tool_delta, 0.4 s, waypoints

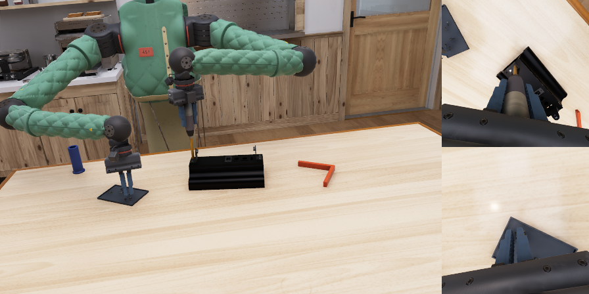R -352 594 1067, 6 97 -25, -97 0 -23, 7. L -142 417 1211, -1 100 0, 86 0 52, 31. Base. Camera 635, -3 39 92, 100 8 0

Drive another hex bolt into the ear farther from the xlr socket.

R500500500500500500502 L500500504500500500490
